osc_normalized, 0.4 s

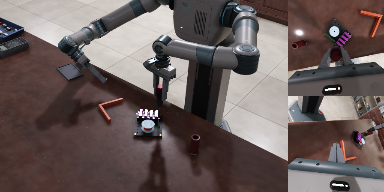R 537 -256 80, -25 72 -65, 53 66 53, 2. L 549 117 170, -1 0 -100, -8 -100 0, 37. Base. Camera 1709 943 1217, -63 -50 -60, -63 77 2

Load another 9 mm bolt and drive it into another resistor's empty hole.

[0.032, 0.237, 0.027, 0.045, 0.392, -0.226, 1.00, 0.002, 0.000, -0.006, -0.005, -0.005, 0.000, 0.57, 0.000, 0.000, 0.000]
